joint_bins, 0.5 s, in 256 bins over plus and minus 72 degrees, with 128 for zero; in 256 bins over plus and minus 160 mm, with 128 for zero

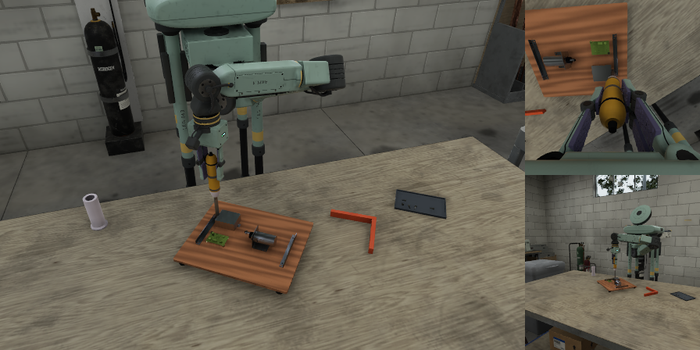R joints -51 108 68 127 62 96 -41, 552 -106 195, 0 0 -100, -65 -76 0, 29. Torso joints 605. Base. Camera 1392 -207 779, -78 22 -58, 28 96 -1

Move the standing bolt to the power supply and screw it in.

128 127 129 129 129 127 128 0 128 128 128 128
